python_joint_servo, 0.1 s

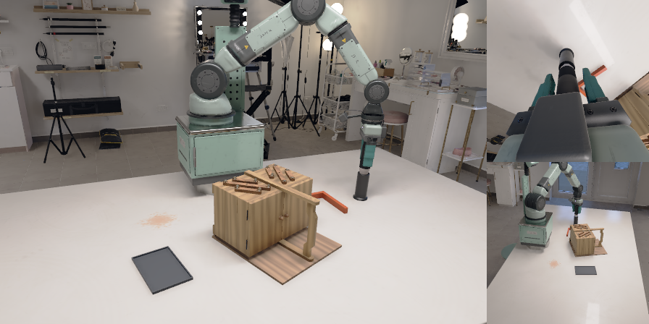R joints -65 48 -8 96 10 38 -7, 265 416 141, 1 -1 -100, 86 -50 1, 56. Camera 1160 -374 549, -87 35 -35, 37 93 2
arm.servo_j([-1.141, 0.831, -0.143, 1.671, 0.166, 0.655, -0.128])
arm.gripper.move(0.056)

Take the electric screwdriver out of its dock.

arm.servo_j([-1.140, 0.842, -0.141, 1.671, 0.167, 0.643, -0.127])
